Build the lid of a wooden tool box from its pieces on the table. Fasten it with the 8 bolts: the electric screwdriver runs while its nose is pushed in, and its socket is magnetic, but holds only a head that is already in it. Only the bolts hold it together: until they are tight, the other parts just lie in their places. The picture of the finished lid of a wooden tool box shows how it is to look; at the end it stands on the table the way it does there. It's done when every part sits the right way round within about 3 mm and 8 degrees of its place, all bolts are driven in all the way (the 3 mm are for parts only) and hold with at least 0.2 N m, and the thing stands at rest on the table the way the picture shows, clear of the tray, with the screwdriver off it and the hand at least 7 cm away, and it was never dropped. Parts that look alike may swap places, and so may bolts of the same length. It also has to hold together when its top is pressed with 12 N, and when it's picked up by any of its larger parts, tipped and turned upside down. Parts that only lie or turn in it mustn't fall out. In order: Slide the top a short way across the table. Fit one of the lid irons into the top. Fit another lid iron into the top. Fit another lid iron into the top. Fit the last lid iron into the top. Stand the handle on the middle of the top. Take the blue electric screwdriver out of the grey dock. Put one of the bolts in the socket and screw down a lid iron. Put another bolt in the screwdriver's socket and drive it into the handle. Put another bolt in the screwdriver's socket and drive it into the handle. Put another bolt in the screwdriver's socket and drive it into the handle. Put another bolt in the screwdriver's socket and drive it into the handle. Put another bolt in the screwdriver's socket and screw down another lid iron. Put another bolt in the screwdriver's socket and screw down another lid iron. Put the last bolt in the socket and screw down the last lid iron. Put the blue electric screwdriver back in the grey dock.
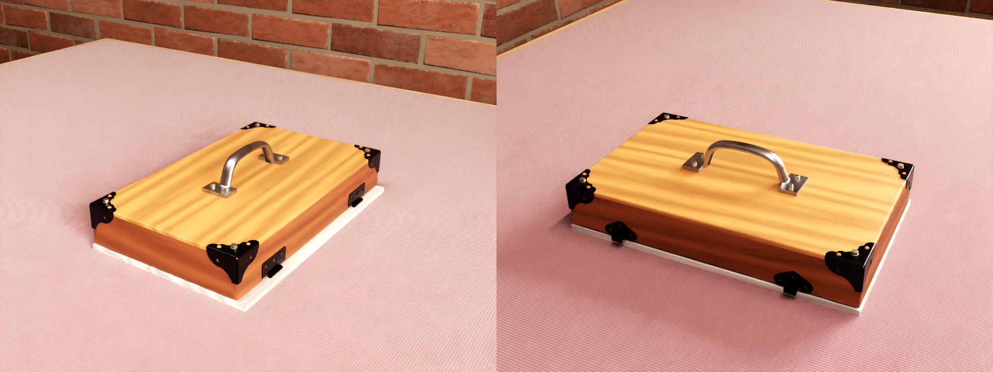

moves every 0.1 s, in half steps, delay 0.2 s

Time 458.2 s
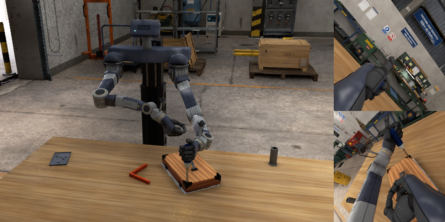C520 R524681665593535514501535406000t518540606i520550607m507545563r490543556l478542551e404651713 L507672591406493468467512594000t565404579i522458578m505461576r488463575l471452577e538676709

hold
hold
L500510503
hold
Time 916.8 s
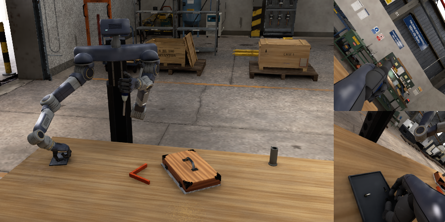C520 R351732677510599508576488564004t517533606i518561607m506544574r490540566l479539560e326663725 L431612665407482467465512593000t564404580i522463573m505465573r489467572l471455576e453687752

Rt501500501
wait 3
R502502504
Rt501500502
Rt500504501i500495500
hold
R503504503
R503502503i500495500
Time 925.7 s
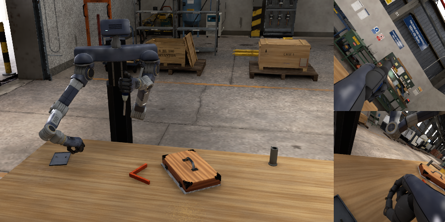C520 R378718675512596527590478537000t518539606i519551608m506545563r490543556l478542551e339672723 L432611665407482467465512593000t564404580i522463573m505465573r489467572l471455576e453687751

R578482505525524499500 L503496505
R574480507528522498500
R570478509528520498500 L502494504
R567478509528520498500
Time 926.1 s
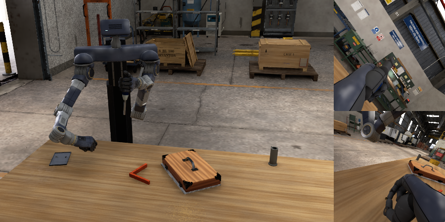C520 R395715677519588543595472516000t518539606i519551608m506545563r490543556l478542551e346674721 L432611666407482467465512593000t564404580i522463573m505465573r489467572l471455576e453687751

R564478509530520497500e522502496 L502496504
R560478511530520497500
R557476511531518498500 L502496504
R556476512532516497500
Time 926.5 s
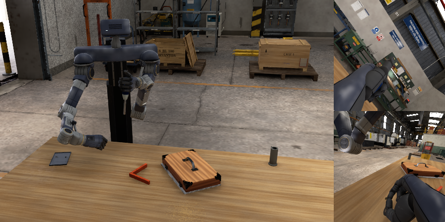C520 R410710679527577558595470495000t518539606i519551608m506545563r490543556l478542551e351676721 L432610666407482467465512593000t564404580i522463573m505465573r489467572l471455576e453687751

R553476513531516495500 L504496504
R552478511530516497500
R547478513532514497500 L502496504
R545478513532512497500
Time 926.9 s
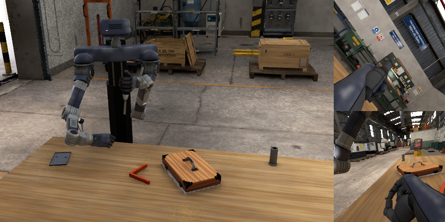C520 R422704681537560571593472476000t518539606i519551608m506545563r490543556l478542551e356678722 L433610666407482467465512593000t564404580i522463573m505465573r489467572l471455576e453687751

R542478510532512497500 L502496504
R540480509532512497500
R540480509534512498500 L502496504
R539480511535510497500
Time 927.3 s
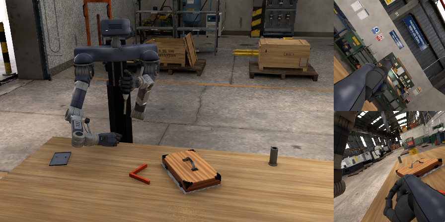C520 R433698684546537581589479460000t518539606i519551608m506545563r490543556l478542551e360681723 L433610666407482467465512593000t564404580i522463573m505465573r489467572l471455576e453687751

R536482508534510495500
R534486504534510495500e512504505 L502496504
R531488501532508497500
R527490500530506497500
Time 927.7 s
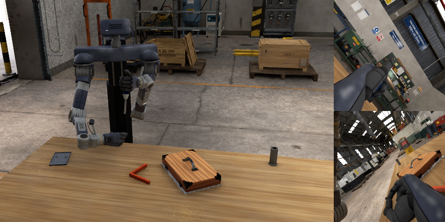C520 R440694685552517584586487450000t518539606i519551608m506545563r490543556l478542551e364683725 L433610666407482467465512593000t564404580i522463573m505465573r489467572l471455576e453687751

R524490500527506497500
R521492500524506497500 L500496503
R518494500520506499500t500505498
R516494501515504498500
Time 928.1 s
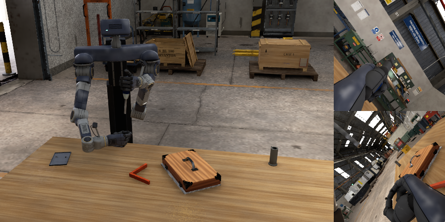C520 R446692684555498583583496445000t518539606i519551608m506545563r490543556l478542551e367684726 L433610666407482467465512593000t564404580i522463573m505465573r489467572l471455576e453687750

R511494502513502498500 L500496506
R509496502510502498500
R506496503506502500500
hold
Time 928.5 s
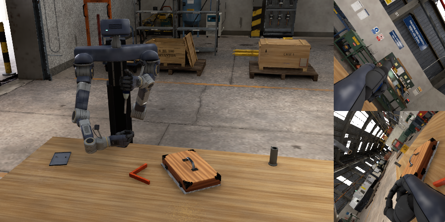C520 R448691684557489581582501443000t518540606i519552608m506545563r490543556l478542551e368685727 L433609667407482467465512593000t564404580i522463573m505465573r489467572l471455576e453687750

hold
Rt500504497
hold
hold
hold
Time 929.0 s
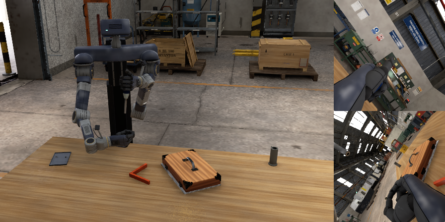C520 R449691684558488581582502442000t518540606i519552608m506545563r490543556l478542551e368685727 L433609667407482467465512593000t564404580i522463573m505465573r489467572l471455576e453687750

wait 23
L502500504500500497500
L502508513498506496500
L503518524497512497500
L505528534497518495500
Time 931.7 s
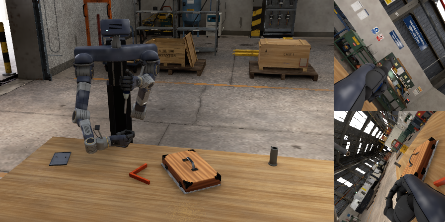C520 R449691684558488581582502442000t518539606i519552608m506545563r490543556l478542551e368685727 L433610667407483468466513593000t564404580i522463573m505465573r489467572l471455576e454687751

L505534542495522493500
L506542548495526493500m500497492
L504546552495530493500
L506544551494530492500i500499494
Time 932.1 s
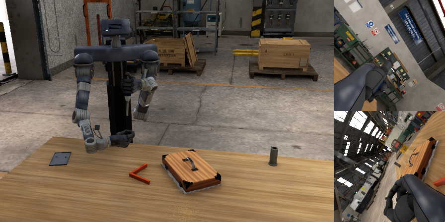C520 R449691684558488581582502442000t518539606i519552608m506545563r490543556l478542551e368685727 L434617675403485482479516597000t564404580i522463573m505465573r489467572l471455576e459692756

L505542545494528492500
L502540537495522493500
L500540527497516495500
L499538516498510496500
